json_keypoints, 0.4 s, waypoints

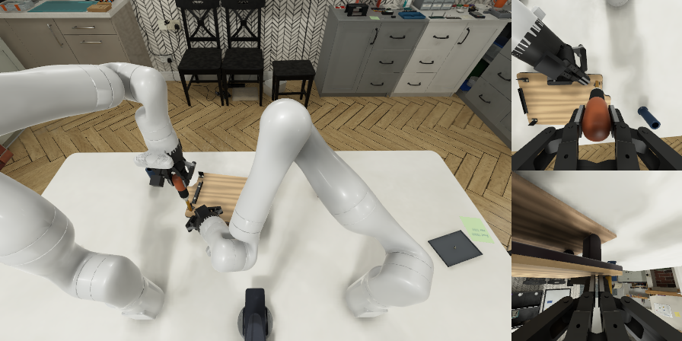R 312 189 870, 68 46 -58, -56 83 1, 3. L 337 227 1027, -1 0 -100, 12 99 0, 34. Camera -84 -1 1581, 63 -1 -77, -1 -100 0
{"right": {"points": [231.0, 133.7, 939.0, 318.8, 178.9, 869.9, 305.8, 198.4, 870.0]}, "left": {"points": [337.9, 227.3, 1146.7, 340.0, 254.3, 1026.7, 333.2, 200.3, 1026.7]}}

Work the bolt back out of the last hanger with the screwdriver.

{"right": {"points": [230.6, 133.1, 933.9, 317.7, 177.6, 863.3, 304.2, 197.5, 863.3]}, "left": {"points": [338.3, 227.3, 1151.2, 339.9, 249.0, 1031.1, 334.3, 204.8, 1031.3]}}
